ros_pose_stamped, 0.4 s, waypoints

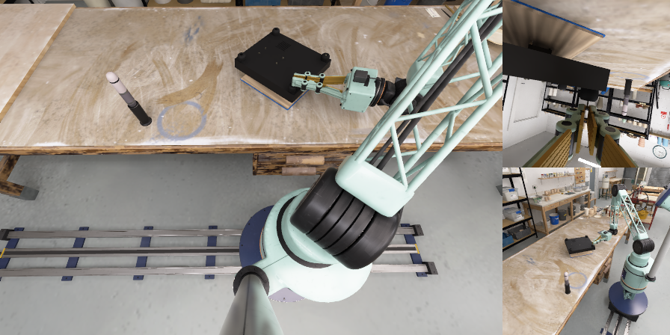R 479 -224 149, 71 69 -10, -70 71 -3, 6. Base. Head -26 65. Camera 34 183 653, 38 -19 -91, -44 -90 0
pose: {position: {x: 0.4793, y: -0.2240, z: 0.1490}, orientation: {x: -0.289, y: 0.684, z: 0.245, w: 0.624}}
gripper: {position: 0.0058}
base: {forward: 0.0000, left: 0.0000, turn_left: 0.000}
head: {pan: -0.454, tilt: 1.135}

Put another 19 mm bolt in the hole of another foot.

pose: {position: {x: 0.4802, y: -0.2244, z: 0.1470}, orientation: {x: -0.289, y: 0.684, z: 0.245, w: 0.624}}
gripper: {position: 0.0040}
